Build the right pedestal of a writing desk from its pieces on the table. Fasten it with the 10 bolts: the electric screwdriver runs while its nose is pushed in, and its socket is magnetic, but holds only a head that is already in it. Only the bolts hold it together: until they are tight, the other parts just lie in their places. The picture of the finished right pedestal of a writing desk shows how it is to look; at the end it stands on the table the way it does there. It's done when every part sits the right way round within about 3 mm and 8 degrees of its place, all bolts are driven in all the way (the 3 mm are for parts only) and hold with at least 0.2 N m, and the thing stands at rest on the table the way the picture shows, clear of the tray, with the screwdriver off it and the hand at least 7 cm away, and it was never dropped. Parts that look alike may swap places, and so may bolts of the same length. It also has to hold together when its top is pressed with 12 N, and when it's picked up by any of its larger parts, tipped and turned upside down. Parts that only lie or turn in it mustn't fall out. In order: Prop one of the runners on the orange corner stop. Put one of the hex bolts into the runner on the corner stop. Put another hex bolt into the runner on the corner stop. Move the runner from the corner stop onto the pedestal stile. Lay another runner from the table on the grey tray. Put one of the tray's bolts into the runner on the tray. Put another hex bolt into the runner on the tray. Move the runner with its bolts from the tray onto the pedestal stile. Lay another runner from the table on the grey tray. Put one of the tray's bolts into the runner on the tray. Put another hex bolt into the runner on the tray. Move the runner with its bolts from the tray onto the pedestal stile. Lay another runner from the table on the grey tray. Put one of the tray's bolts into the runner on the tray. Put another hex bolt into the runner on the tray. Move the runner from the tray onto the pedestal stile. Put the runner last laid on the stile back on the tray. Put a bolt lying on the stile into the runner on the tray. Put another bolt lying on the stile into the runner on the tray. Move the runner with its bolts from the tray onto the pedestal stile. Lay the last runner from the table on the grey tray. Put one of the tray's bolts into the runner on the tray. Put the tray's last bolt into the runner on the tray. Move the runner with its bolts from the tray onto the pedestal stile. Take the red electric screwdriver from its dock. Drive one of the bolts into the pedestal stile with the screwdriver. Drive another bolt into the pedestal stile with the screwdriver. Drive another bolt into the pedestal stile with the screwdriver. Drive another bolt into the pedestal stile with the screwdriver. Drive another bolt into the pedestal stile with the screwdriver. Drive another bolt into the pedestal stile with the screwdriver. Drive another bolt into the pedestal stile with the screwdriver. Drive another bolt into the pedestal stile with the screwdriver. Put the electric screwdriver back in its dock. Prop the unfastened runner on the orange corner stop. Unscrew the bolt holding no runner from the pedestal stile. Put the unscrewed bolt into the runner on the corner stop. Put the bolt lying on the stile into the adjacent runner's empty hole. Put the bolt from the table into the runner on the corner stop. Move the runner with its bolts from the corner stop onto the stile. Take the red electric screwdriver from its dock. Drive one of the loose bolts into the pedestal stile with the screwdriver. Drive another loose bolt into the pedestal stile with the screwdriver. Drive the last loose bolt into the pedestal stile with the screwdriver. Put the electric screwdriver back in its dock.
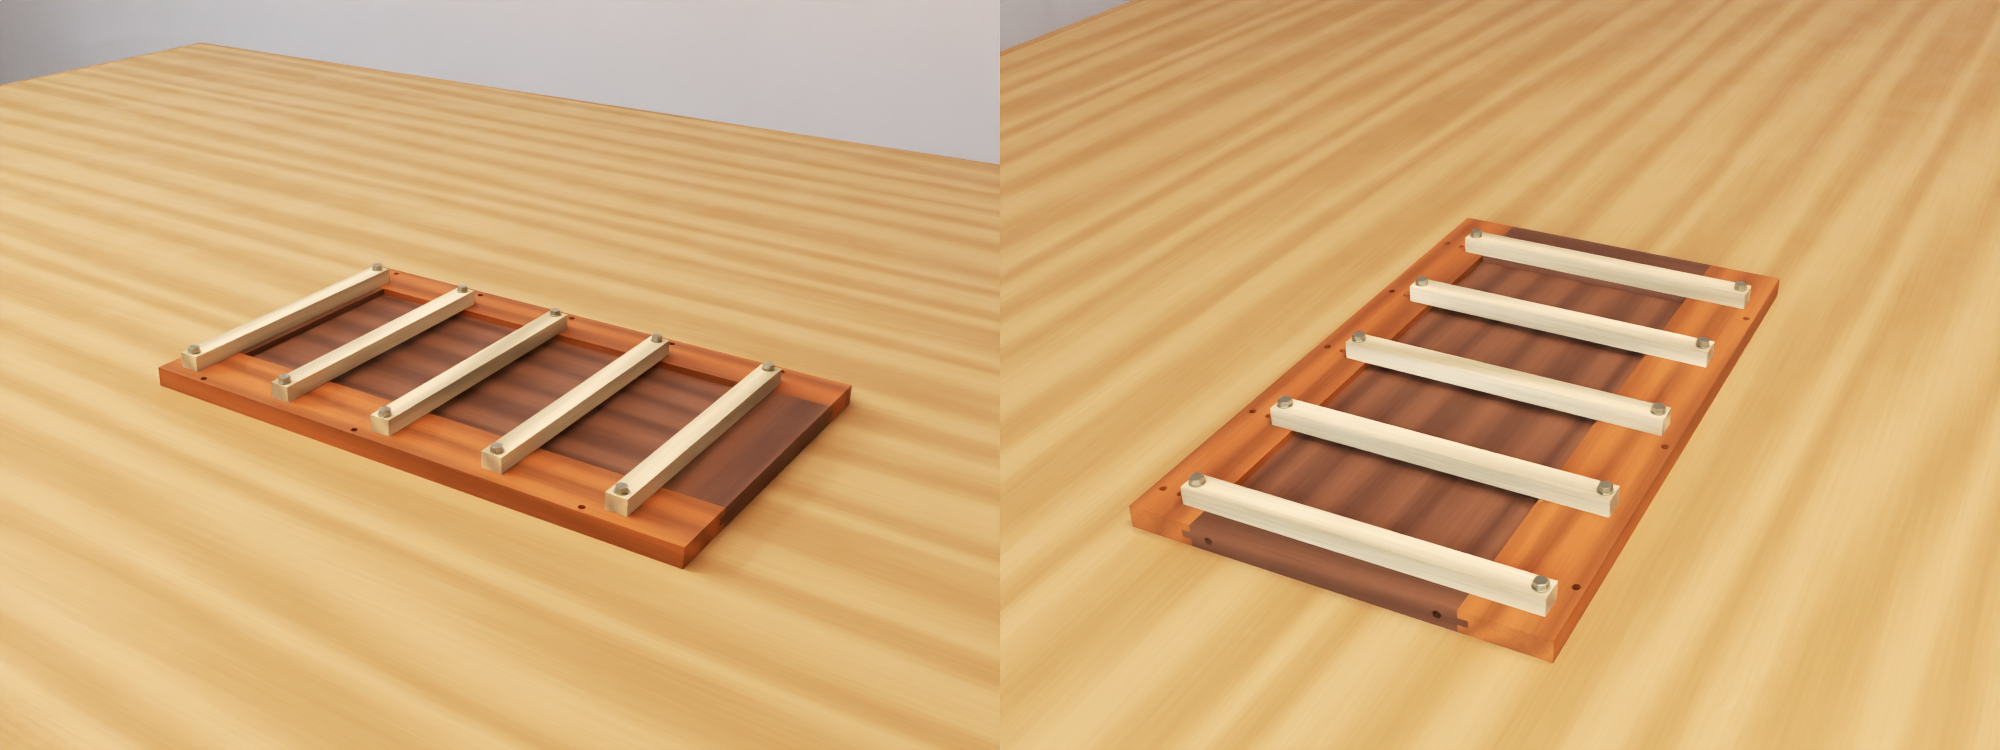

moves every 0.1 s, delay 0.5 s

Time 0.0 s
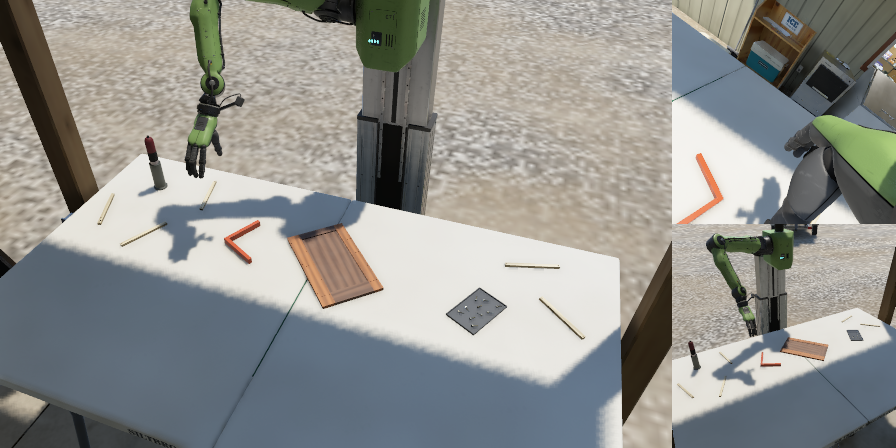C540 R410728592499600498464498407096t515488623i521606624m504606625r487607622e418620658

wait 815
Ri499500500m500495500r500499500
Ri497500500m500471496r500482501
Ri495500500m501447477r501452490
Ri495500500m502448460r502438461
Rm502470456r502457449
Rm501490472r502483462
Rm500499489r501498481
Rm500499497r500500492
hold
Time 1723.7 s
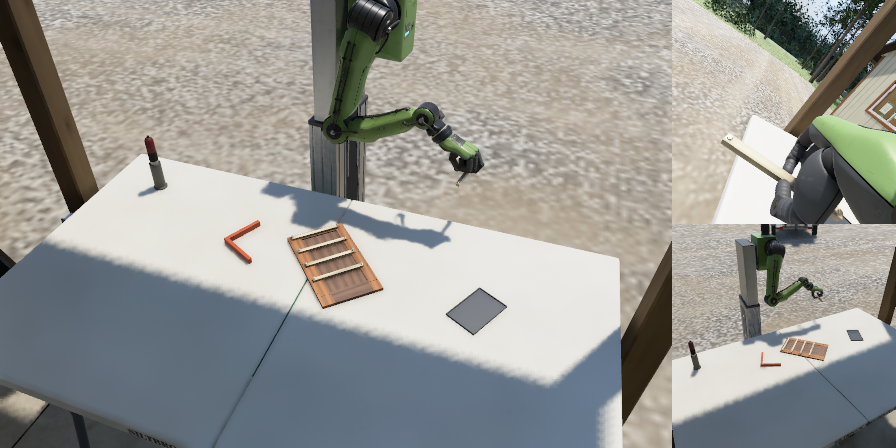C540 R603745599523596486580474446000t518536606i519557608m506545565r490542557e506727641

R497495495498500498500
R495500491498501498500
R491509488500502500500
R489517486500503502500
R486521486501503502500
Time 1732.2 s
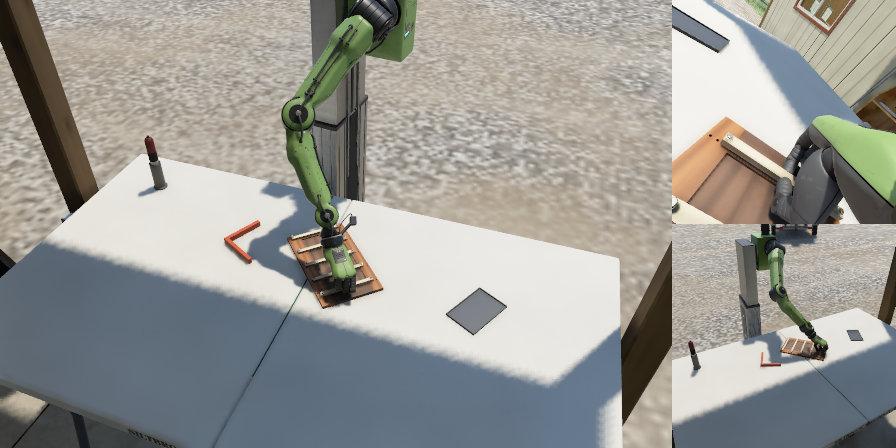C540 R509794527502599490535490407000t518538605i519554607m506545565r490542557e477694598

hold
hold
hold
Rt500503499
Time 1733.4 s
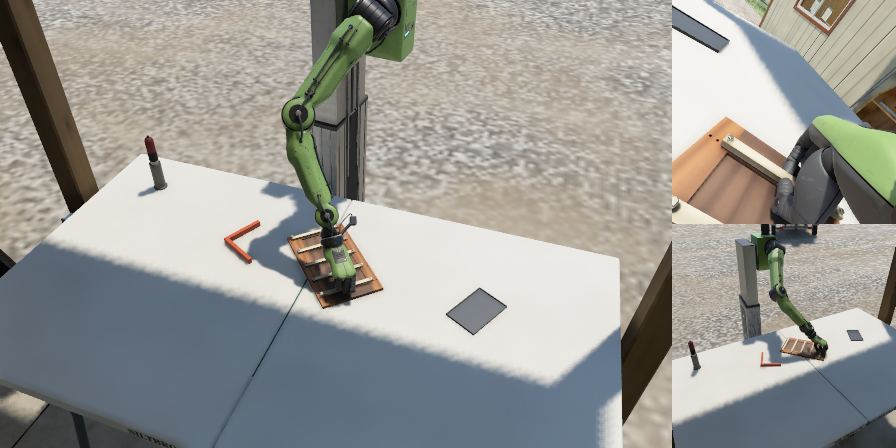C540 R509794527502599490535490407000t517538606i519554607m506545565r490542557e477694598

Ri501496498
hold
hold
Rt501504498
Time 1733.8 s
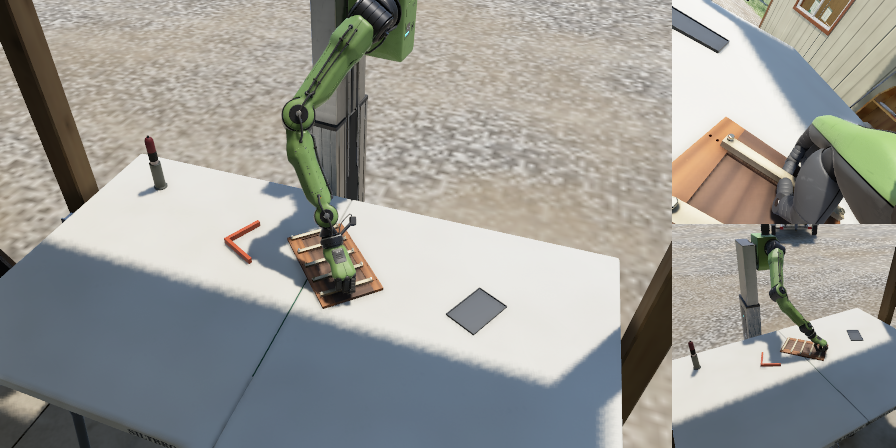C540 R509794527502599490534490407000t517538606i519554608m506545565r490542557e477694598

hold
hold
hold
hold
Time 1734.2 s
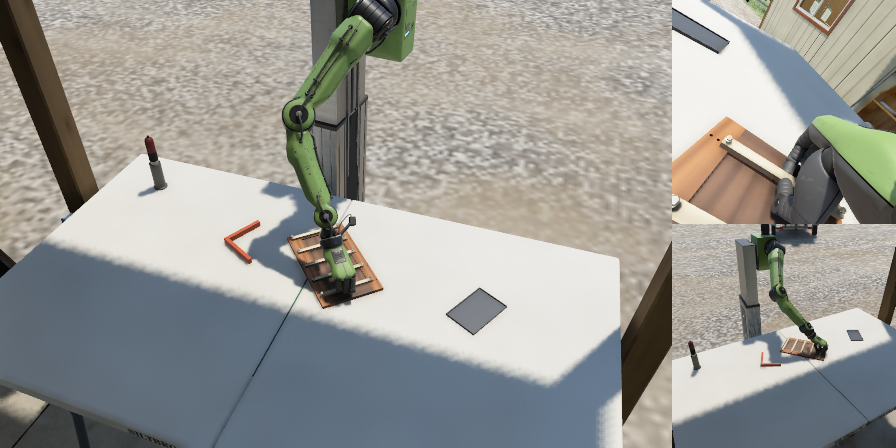C540 R509794527503599490534490407000t517538606i519553608m506545565r490542557e477695599

hold
hold
hold
hold
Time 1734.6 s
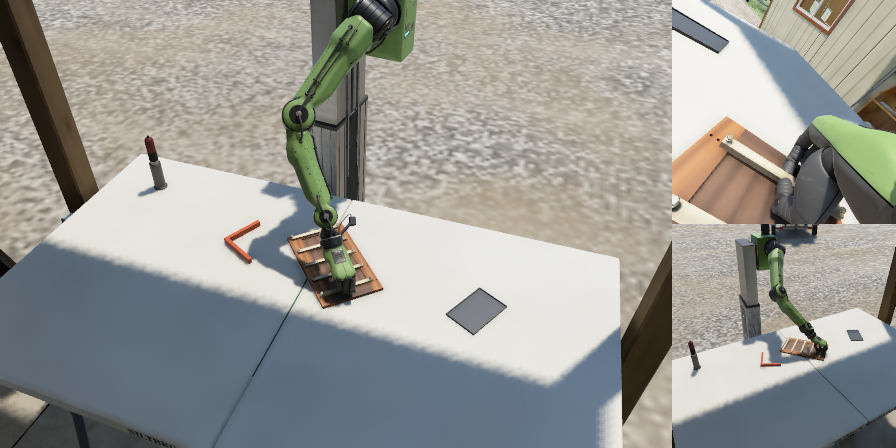C540 R509794527503599490534490407000t518538606i519553608m506545565r490542557e477695599

hold
hold
hold
hold
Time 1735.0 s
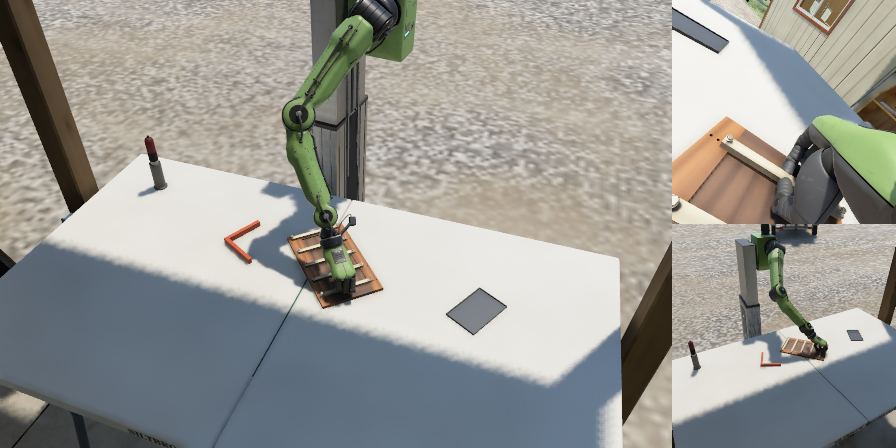C540 R509794527503599490534490407000t518539606i519553608m506545565r490542557e477695599

hold
hold
hold
hold
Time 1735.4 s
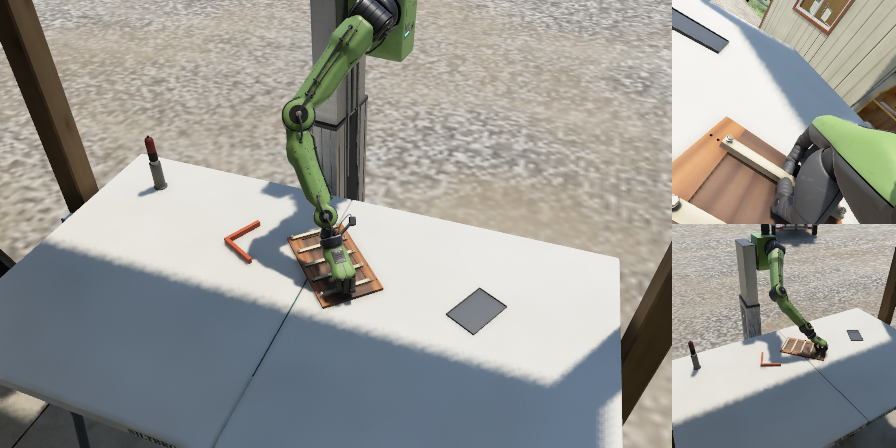C540 R509794527503599490535490407000t518538606i519554608m506545565r490542557e477695599

hold
R501500500
R500501500
hold
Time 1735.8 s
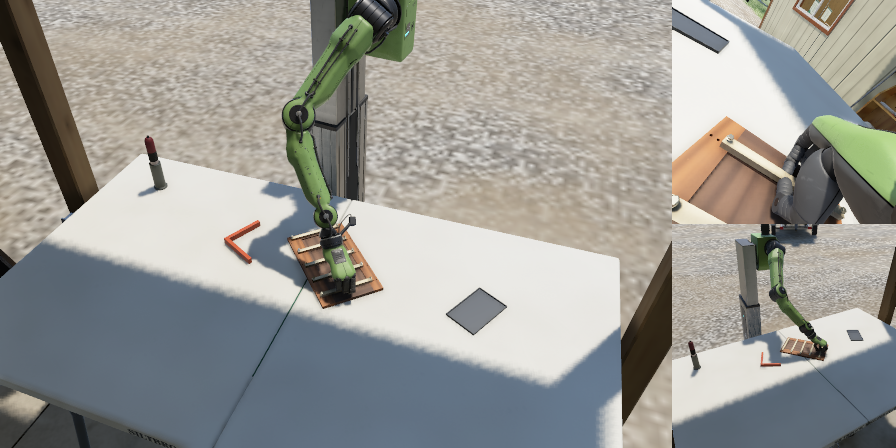C540 R509794527503599490535490407000t518539606i519553608m506545565r490542557e477695599

R500501501
hold
R500500500
hold
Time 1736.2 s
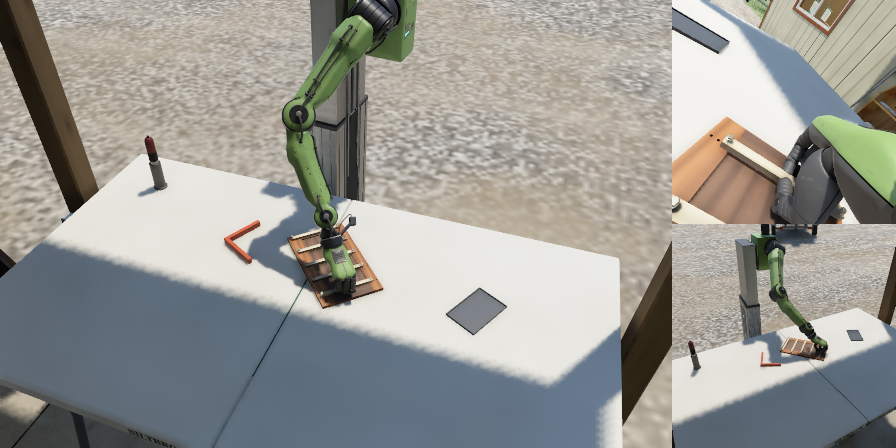C540 R509795527503599490534490407000t518539606i519553608m506545565r490542557e477695599

hold
hold
hold
hold
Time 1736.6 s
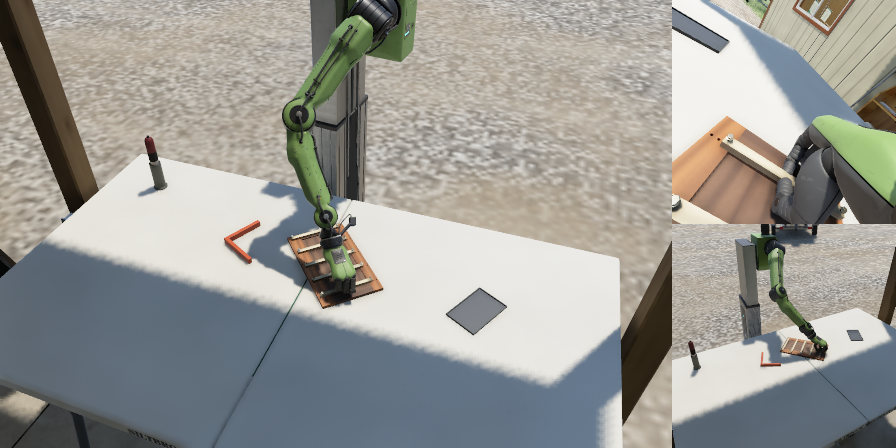C540 R509795527503599490534490407000t518538606i519553607m506545565r490542557e477695599

hold
hold
hold
hold
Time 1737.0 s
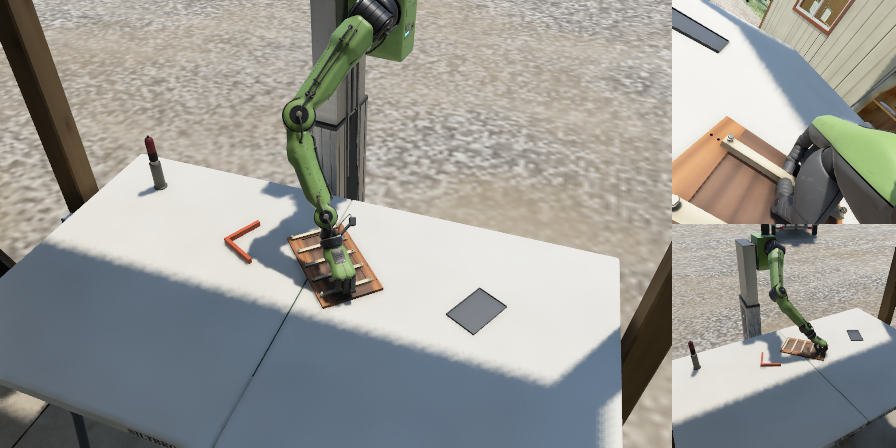C540 R509795527503599490534490407000t518538606i519553607m506545565r490542557e477695599

hold
hold
hold
hold
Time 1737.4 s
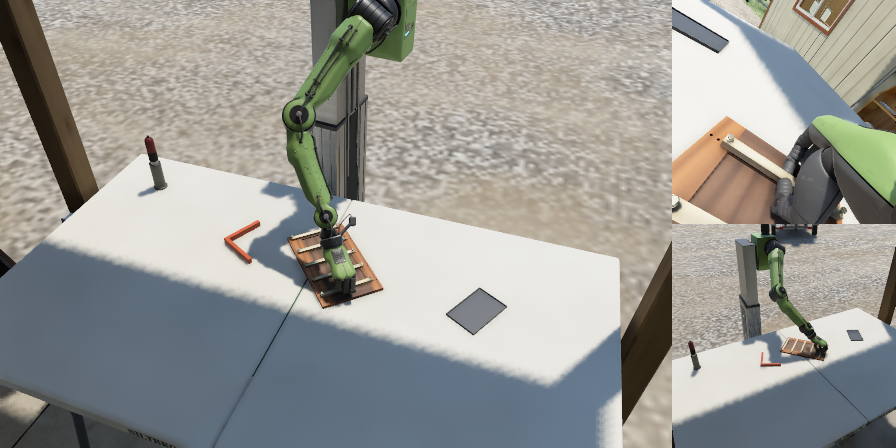C540 R509795527503599490534490407000t518538606i519553607m506545565r490542557e477695599

hold
hold
hold
hold
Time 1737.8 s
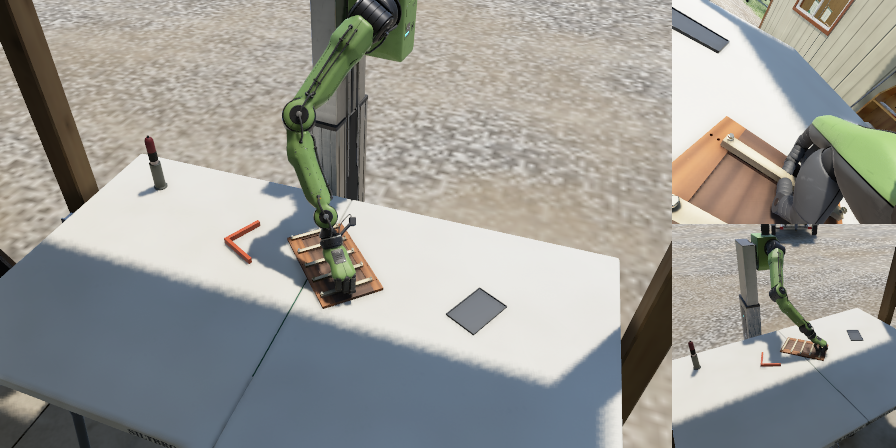C540 R509795527503599490534490407000t518538606i519553607m506545565r490542557e477695599

hold
hold
hold
hold
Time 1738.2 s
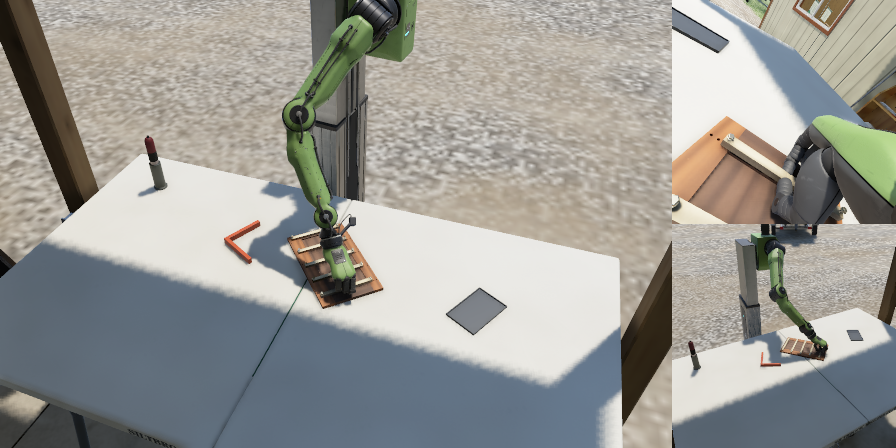C540 R509795527503599490534490407000t518538606i519553607m506545565r490542557e477695599

hold
hold
hold
Rt500503499i500497499
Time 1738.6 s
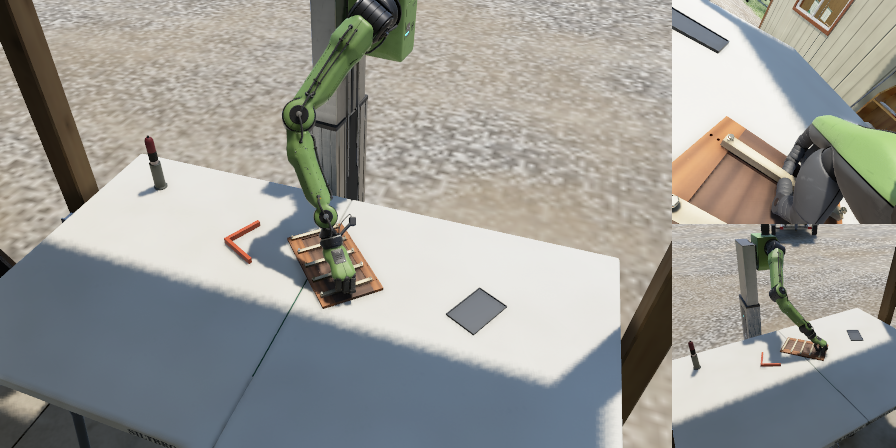C540 R509795527503599490534490407000t518538606i519553607m506545565r490542557e477695599

Rt500501500i500499500
Rt500499500i500501500
Rt500497500i500504500
Rt500495500i499506500m500500501r500500501
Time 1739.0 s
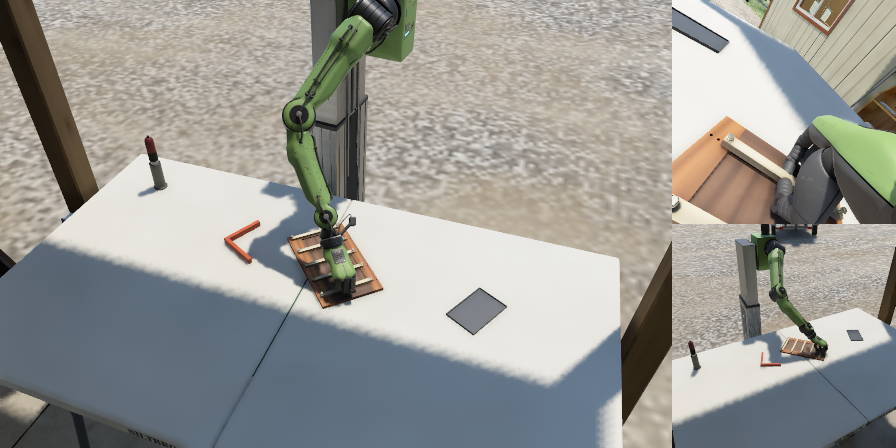C540 R509795527503599490534490407000t518538606i519553607m506545565r490542557e477695599

Rm500499502r500499502
Ri499504500
Ri500502500
Rt500498500i500504500m500500502r500500502
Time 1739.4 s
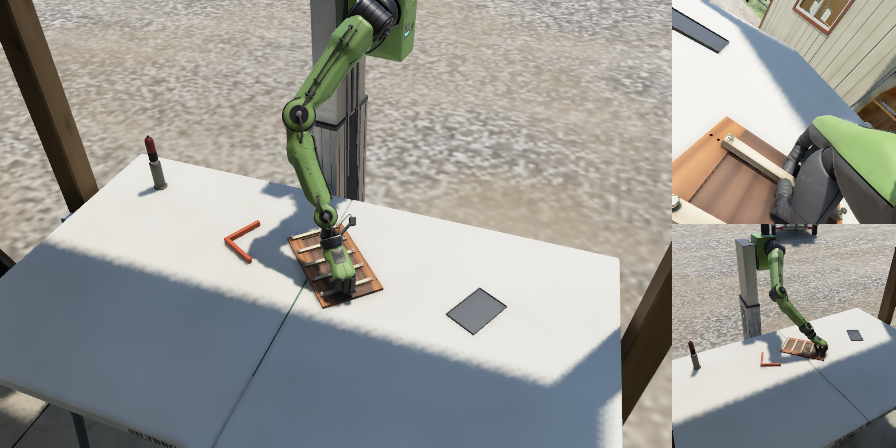C540 R509795527503599490534490407000t518536606i519555608m506545565r490542557e477695599

Ri500503500m500500505r500499504
Rm500500506r500499505
Rr500499504
R500499501m500500503r500500503
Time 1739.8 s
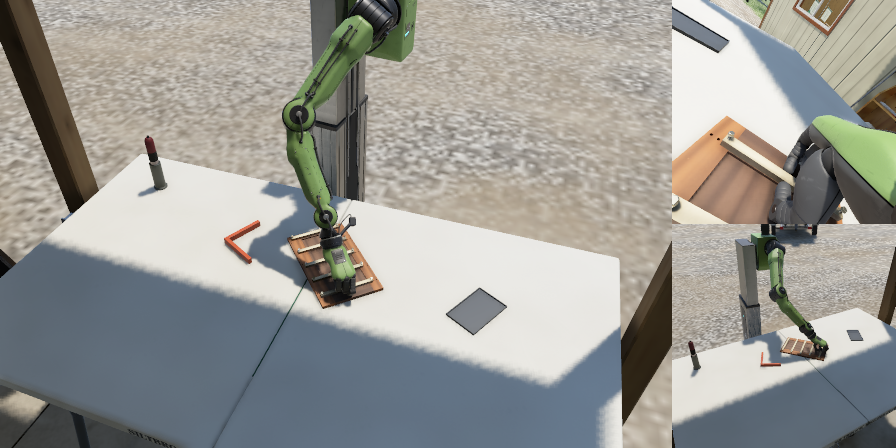C540 R509795527503599490534490407005t518533606i518560607m506544567r490541559e477695599

R500497501
R500494500
R500488499501500500500t500500501
R500481500502500501500
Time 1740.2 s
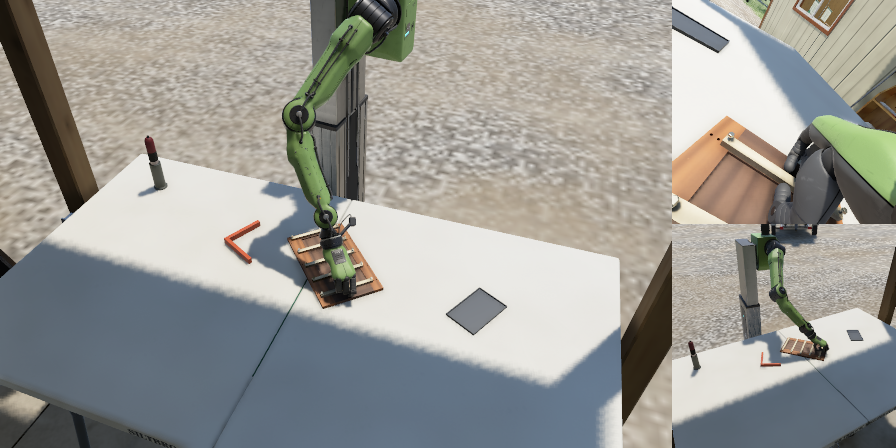C540 R509795527503599490534490407008t518531606i518563607m506544573r490540564e477695599

R500474500503500502500
R500472501503500502500
R500481501503500501500
hold
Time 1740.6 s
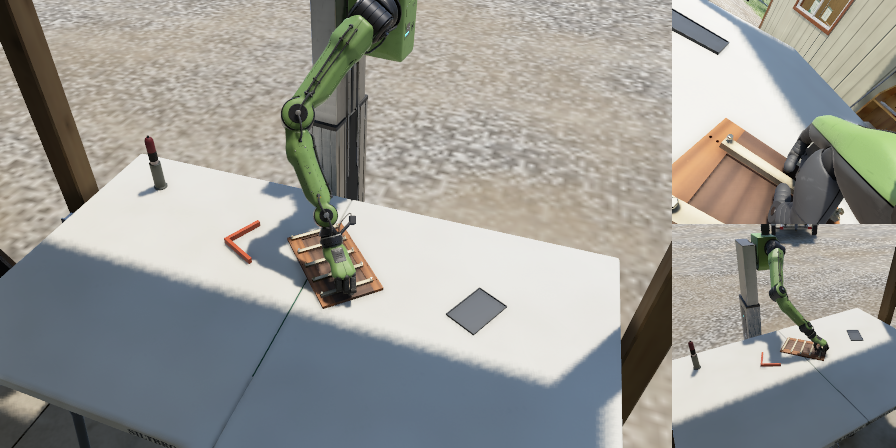C540 R509792527503600491535490407008t518531606i518563607m506544574r490540566e475692597

hold
hold
hold
hold
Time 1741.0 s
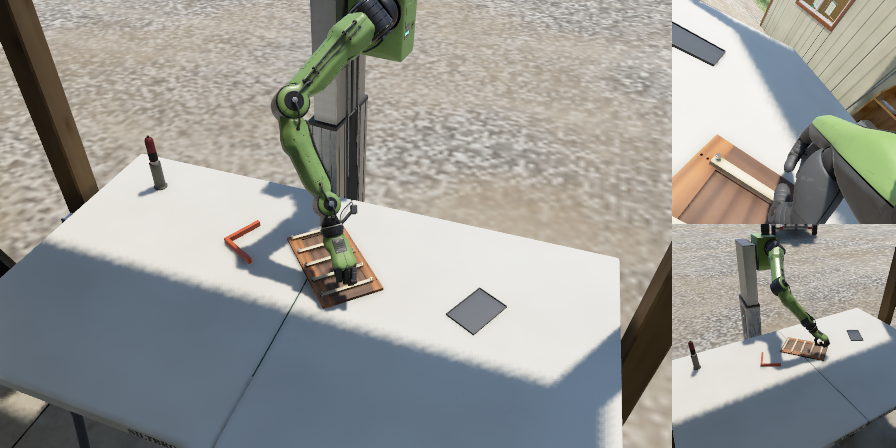C540 R509782527500600495535495406008t518531607i518563607m506544574r490540566e472678590

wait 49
Rt502501500i499502502m500500501
Rt515507503i499520510m499501515r500499506
Rt536522501i503547509m498525544r499506531
Rt545539490i511569491m498575546r494544553
Rt534549476i512556480m500604511r490596531
Rt516535478i511533477m501582483r490596498
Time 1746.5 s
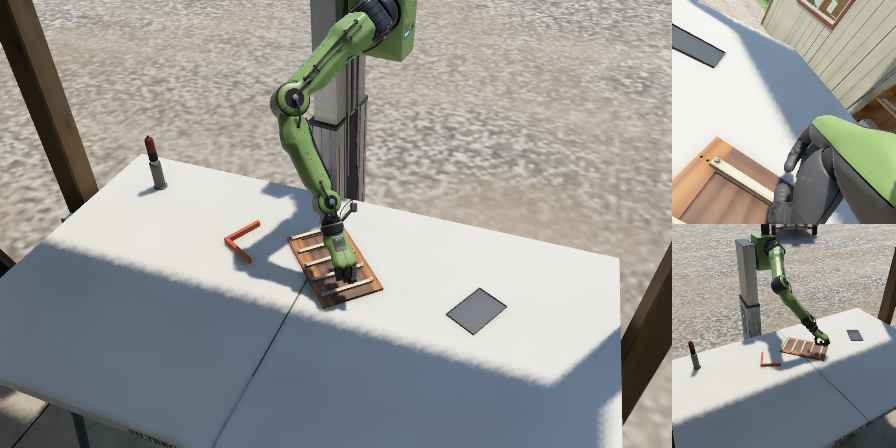C540 R509782527501600495535495406008t518531607i518563607m506544574r490540566e472678590

Rt503520486i508512487r489562473
Rt500507495i505506494m501512488
Rt498503500m501507492r498507491
Rt498501500i501501499
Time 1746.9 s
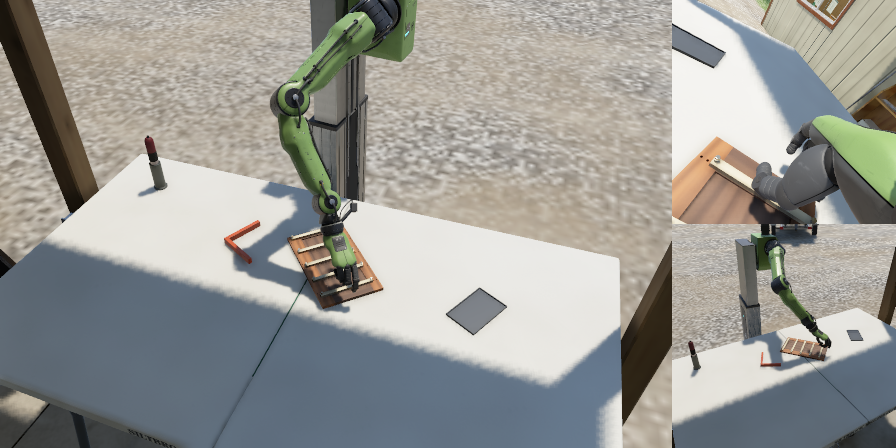C540 R509782527501600495535495406035t562559605i524625612m504592627r490563614e472678590

hold
Rr500501500
hold
hold
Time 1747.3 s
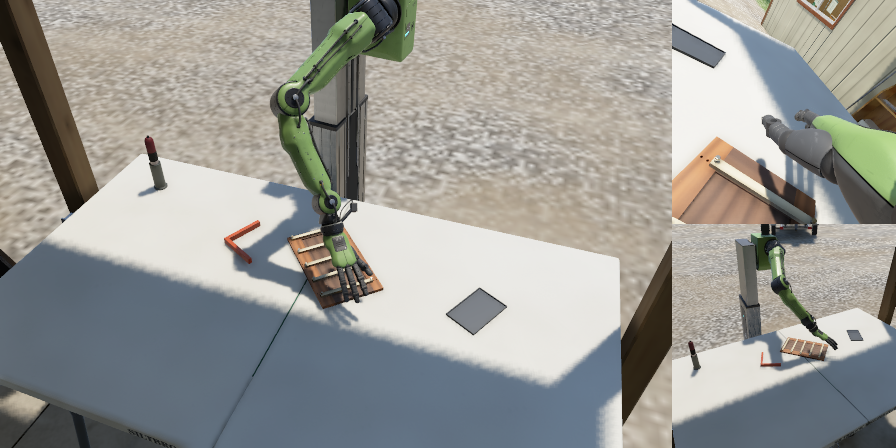C540 R509782527501600495535495406048t571587586i534646593m505653602r477646595e472678590

hold
hold
hold
hold
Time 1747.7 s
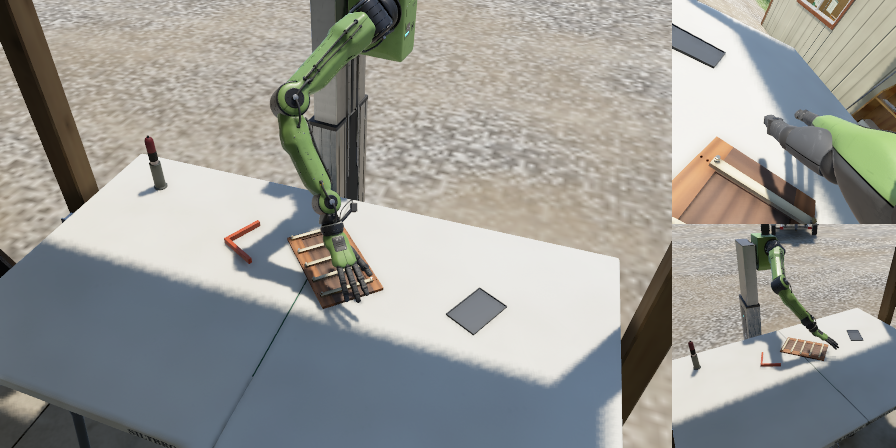C540 R509782527501600495535495406049t568587586i534646593m506657598r477648593e472678590

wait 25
R502500500
R508499497499501497500
R516497492499503493500
R525495487499505490500
R534494484498506487500
R539494482498506484500
R542492481498506483500
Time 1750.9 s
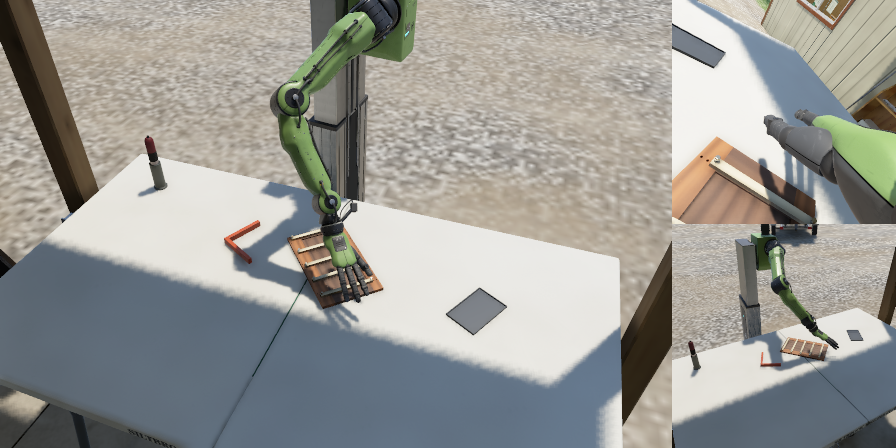C540 R509782527501600495534495406049t569587586i534646593m506657598r477648593e472679590

R545490483498506483500
R547488483499506483500
R546485483499506483500
R545483483499505483500
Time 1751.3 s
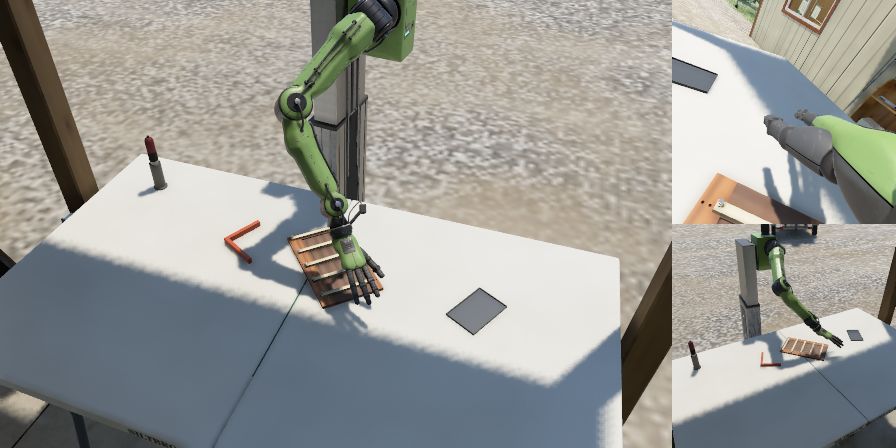C540 R522780521518598492526488404049t569587586i534646593m506657598r477648593e476685591

R544482484499505483500
R543482485500504484500
R542481486500504484500
R542479486500504484500
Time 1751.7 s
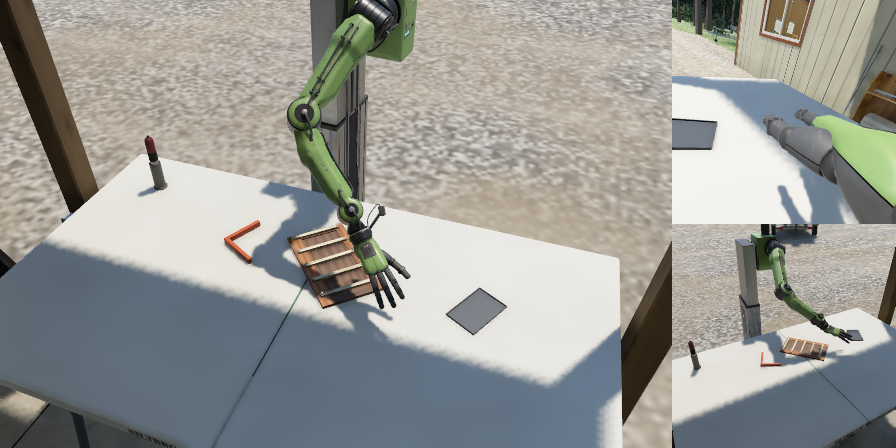C540 R542774513541590488513481403049t569587586i534646593m506657598r477648593e484694591

R541477486500503484500
R541476487500502484500
R540476488500502484500
R540474489500502485500
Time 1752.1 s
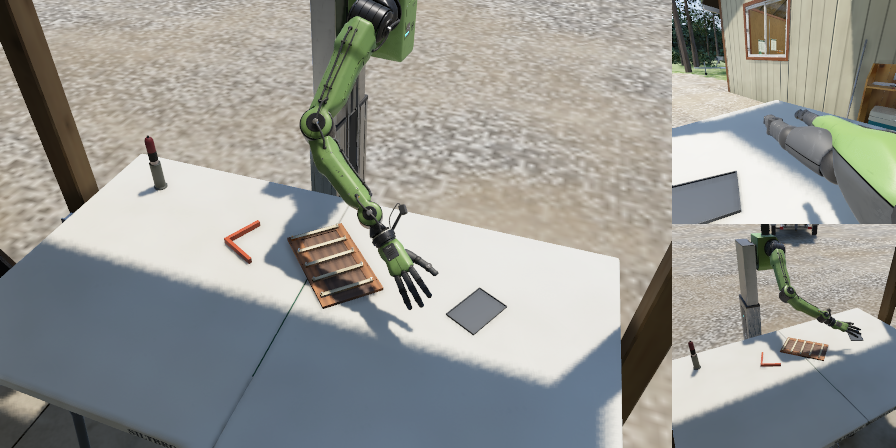C540 R562766507561577484501479402049t569587586i534646593m506657598r477648593e494700590

R540471490501502485500
R540469491501501485500
R538468491500501485500
R537468491500501486500
